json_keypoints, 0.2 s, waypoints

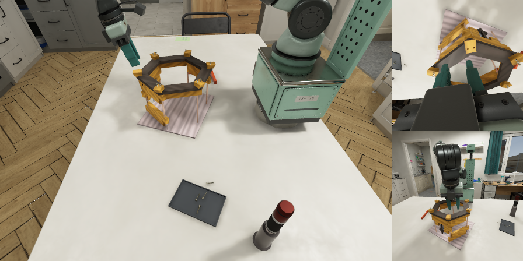R 558 -6 267, -26 0 -97, 11 -99 -3, 33. Camera 395 648 584, -4 -70 -72, -100 7 -1
{"arm": {"points": [589.1, -5.9, 382.7, 555.3, 19.9, 267.4, 560.9, -32.4, 266.1]}}

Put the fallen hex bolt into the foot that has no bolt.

{"arm": {"points": [575.8, 37.9, 385.7, 537.5, 66.1, 272.4, 541.7, 13.7, 270.2]}}
